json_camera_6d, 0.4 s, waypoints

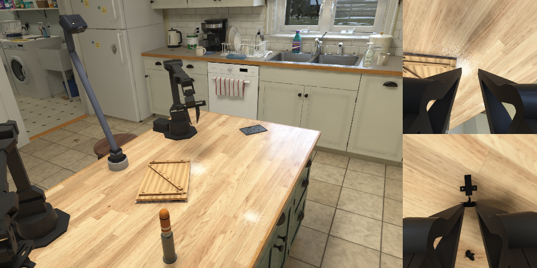R -503 434 820, 6 90 44, -3 44 -90, 16. L -37 -58 1468, 18 96 22, 98 -19 1, 25. Camera 784, -5 -90 -44
{"right": {"position": [-0.503, 0.434, 0.820], "rotation": [0.998, -0.041, -0.051, -0.028, 0.439, -0.898], "gripper": 0.016}, "left": {"position": [-0.037, -0.058, 1.468], "rotation": [-0.053, -0.215, 0.975, 0.982, -0.187, 0.012], "gripper": 0.025}}

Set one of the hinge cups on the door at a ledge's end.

{"right": {"position": [-0.449, 0.392, 0.873], "rotation": [0.964, -0.230, 0.135, 0.228, 0.447, -0.865], "gripper": 0.012}, "left": {"position": [-0.056, -0.045, 1.437], "rotation": [0.319, -0.305, 0.897, 0.916, -0.142, -0.374], "gripper": 0.025}}
